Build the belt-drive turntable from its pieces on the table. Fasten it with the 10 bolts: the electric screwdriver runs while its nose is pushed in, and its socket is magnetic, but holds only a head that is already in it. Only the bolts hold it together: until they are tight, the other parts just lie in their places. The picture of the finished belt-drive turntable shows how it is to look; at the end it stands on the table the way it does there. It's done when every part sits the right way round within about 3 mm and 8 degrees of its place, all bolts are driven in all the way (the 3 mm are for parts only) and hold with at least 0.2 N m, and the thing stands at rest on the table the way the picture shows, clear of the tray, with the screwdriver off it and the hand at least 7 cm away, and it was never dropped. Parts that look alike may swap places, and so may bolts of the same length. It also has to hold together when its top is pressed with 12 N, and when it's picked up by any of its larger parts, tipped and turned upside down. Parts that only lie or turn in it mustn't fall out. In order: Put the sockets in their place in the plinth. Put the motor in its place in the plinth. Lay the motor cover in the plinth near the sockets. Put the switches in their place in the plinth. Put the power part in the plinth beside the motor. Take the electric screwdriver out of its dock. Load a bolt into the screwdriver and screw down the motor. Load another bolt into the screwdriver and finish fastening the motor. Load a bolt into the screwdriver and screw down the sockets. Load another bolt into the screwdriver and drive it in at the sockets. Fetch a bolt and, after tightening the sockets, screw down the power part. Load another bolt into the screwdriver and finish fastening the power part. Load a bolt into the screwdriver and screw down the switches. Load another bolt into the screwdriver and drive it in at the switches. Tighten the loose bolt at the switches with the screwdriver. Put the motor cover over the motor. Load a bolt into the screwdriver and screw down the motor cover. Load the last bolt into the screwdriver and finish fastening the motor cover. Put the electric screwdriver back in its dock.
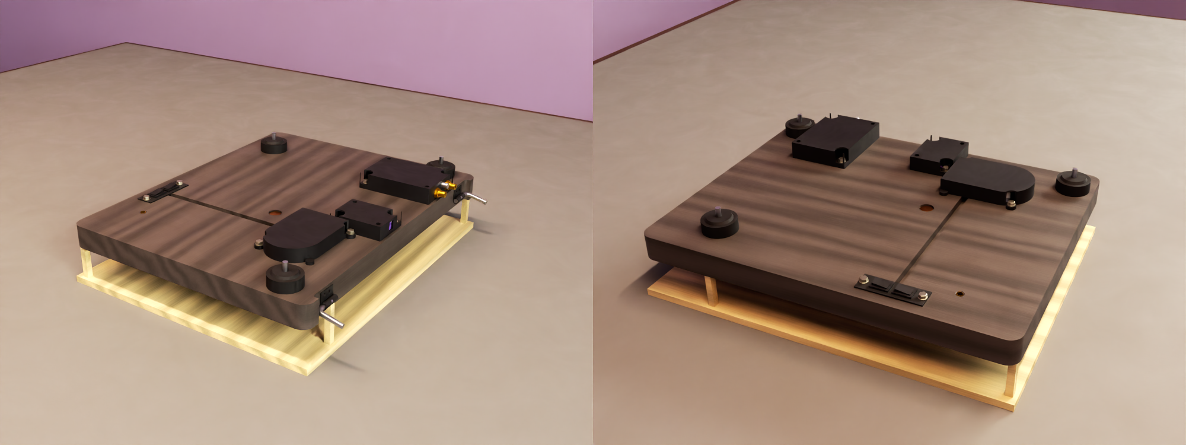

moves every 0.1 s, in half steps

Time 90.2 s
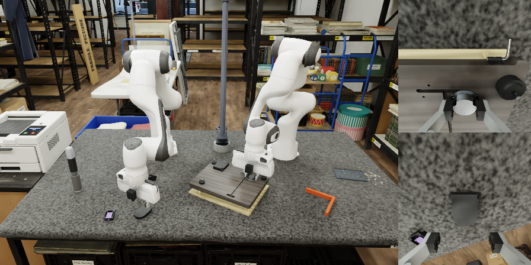C526 R438704500500600500586500448068e443572583 L564704547499600500585501448029e611562596

R502542498502500500500
R502550500
R500544502
R500534502
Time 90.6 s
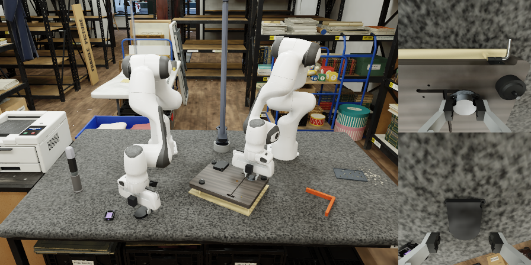C526 R438713500501600501586500448068e443577577 L564704547499600500585501448029e611562596

R500526502
R502518500
R502516500
hold
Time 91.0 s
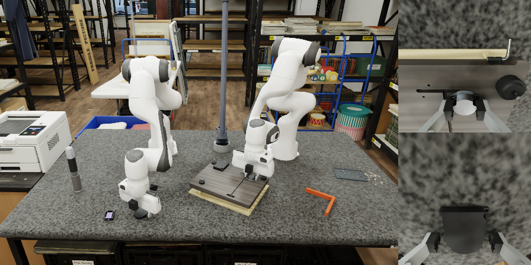C526 R439718500501600501586500448068e443580575 L564704547499600500585501448029e611562596

R500504500
hold
R500500502500500502460
R500500500500500502460
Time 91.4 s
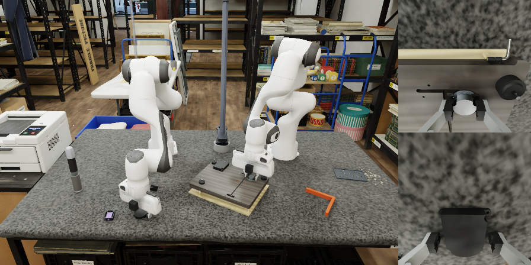C526 R439718500500600501586500448068e443580574 L564704547499600500585501448029e611562596

R500500500500500500460
R498500500500500500460
R500500500500500500490
R500500500500500500490
R500500500500500500490
hold
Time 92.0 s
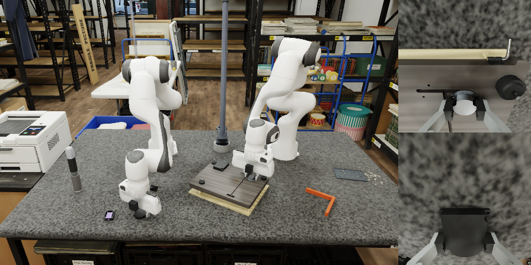C526 R439718500500600501586501448049e443580574 L564704547499600500585501448029e611562596

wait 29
L500502500500500500514
L500502500500500500510
hold
hold
